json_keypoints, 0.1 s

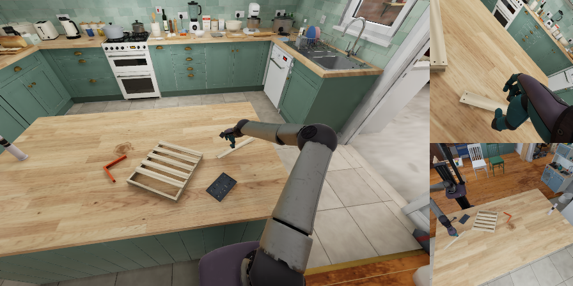R 709 -33 79, -1 -1 -100, 97 25 -1, 26, tips 16 18 107, 17 76 108, 6 43 74, -10 40 66, -21 39 59. Base. Camera 24 142 790, 70 -9 -71, -13 -99 0
{"arm": {"points": [710.1, -31.4, 199.1, 686.4, -38.7, 79.4, 731.4, -26.9, 78.8], "thumb": [16.3, 18.2, 106.6], "index": [16.6, 76.0, 107.6], "middle": [5.7, 43.3, 74.1], "ring": [-9.8, 40.1, 65.8], "little": [-21.2, 38.8, 59.5]}, "base": [0.0, 0.0, 0.000]}

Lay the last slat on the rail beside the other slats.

{"arm": {"points": [737.9, -75.8, 193.5, 716.4, -85.8, 73.5, 759.5, -66.8, 73.5], "thumb": [16.6, 17.5, 106.3], "index": [16.6, 76.3, 107.7], "middle": [5.7, 43.3, 74.2], "ring": [-9.8, 40.2, 66.0], "little": [-21.0, 39.0, 59.5]}, "base": [0.0, -0.1, 0.000]}
